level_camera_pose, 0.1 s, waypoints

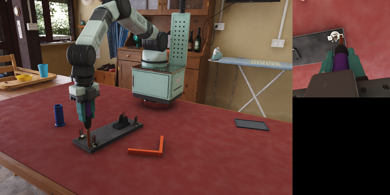R -212 331 727, 1 100 1, -63 1 -78, 30. Camera 1240, 1 33 94, 100 -2 0
R447583432501600501437501422030

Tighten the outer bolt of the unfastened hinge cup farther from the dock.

R448583432501600501437501422000
